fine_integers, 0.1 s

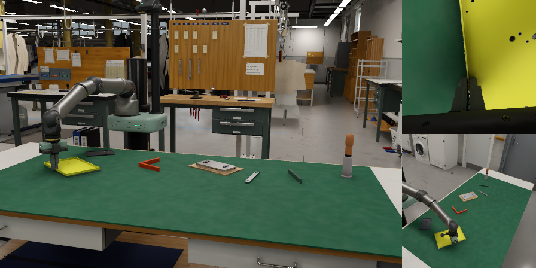R 758 -32 22, 0 0 -100, -83 55 0, 2. Base. Camera 2289 1034 532, -95 -24 -20, -24 97 1
75786,-3244,2217,-14811,27680,51,175,0,0,0

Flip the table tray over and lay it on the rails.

75753,-3226,2716,-14729,27526,-361,0,0,0,0
